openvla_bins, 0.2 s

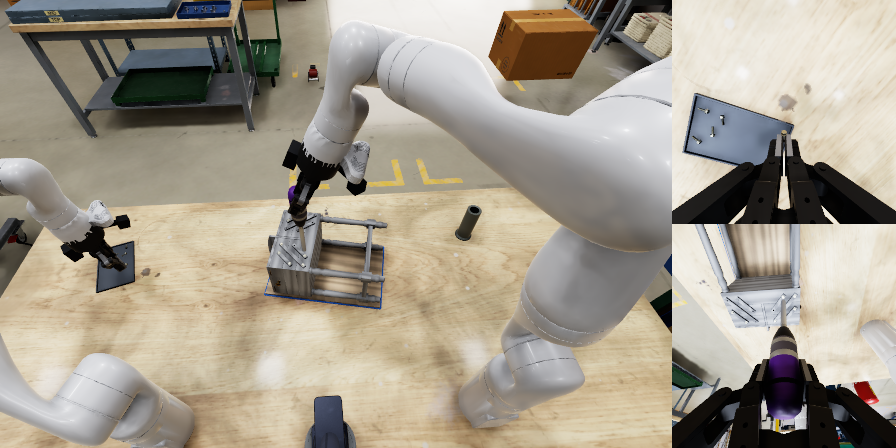R -73 -49 663, -38 53 76, -20 76 -62, 33. L -571 102 880, 13 62 77, 66 53 -53, 2. Camera 821, 0 -63 -77

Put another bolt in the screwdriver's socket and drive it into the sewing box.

128 128 128 128 128 128 65 158 117 122 132 150 128 0
